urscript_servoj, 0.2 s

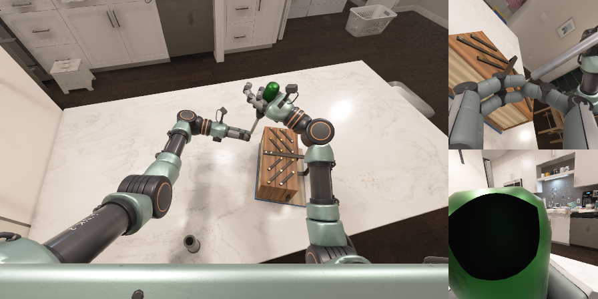R joints 8 1 107 81 -50 28, 597 -67 415, 64 75 16, 77 -64 -5, 0, tips 0 6 136, 12 -30 59, -12 -31 60. L joints 37 -10 41 72 -89 37, 556 -96 225, -14 -98 -16, -68 -2 73, 0, tips 0 7 128, 12 -6 130, -12 -6 130. Torso joints 796. Base. Head 0 56. Camera 126 -1 785, 56 0 -83, 0 -100 0
servoj([0.1456, 0.0195, 1.8678, 1.4179, -0.8671, 0.4931]) # right
rq_move(255) # right
set_thumb([0.000, 0.006, 0.136]) # right
set_index([0.012, -0.030, 0.059]) # right
set_middle([-0.012, -0.031, 0.060]) # right
servoj([0.6506, -0.1817, 0.7222, 1.2614, -1.5459, 0.6515]) # left
rq_move(255) # left
set_thumb([0.000, 0.007, 0.128]) # left
set_index([0.012, -0.006, 0.130]) # left
set_middle([-0.012, -0.006, 0.130]) # left
set_torso([0.796])
set_base([0.000, 0.000, 0.0000])
set_head([0.0010, 0.9769])

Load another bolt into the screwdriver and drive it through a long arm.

servoj([0.1468, 0.0203, 1.8734, 1.4040, -0.8710, 0.5086]) # right
set_thumb([0.000, 0.013, 0.133]) # right
set_index([0.008, 0.012, 0.021]) # right
set_middle([-0.008, 0.011, 0.020]) # right
servoj([0.6494, -0.1819, 0.7243, 1.2613, -1.5462, 0.6521]) # left
rq_move(230) # left
set_thumb([0.000, 0.016, 0.129]) # left
set_index([0.012, -0.015, 0.131]) # left
set_middle([-0.012, -0.015, 0.131]) # left
set_base([0.000, 0.000, -0.0001])
set_head([0.0010, 0.9786])
